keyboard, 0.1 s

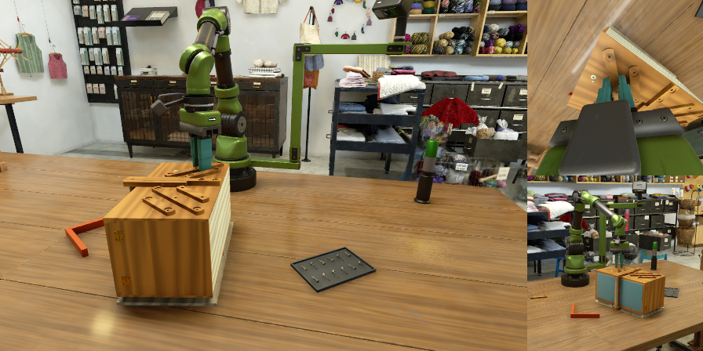R -141 215 702, -1 100 -1, 68 0 -73, 15. Camera 400, 0 33 95, 100 -1 0

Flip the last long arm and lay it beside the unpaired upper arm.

> r1 x15
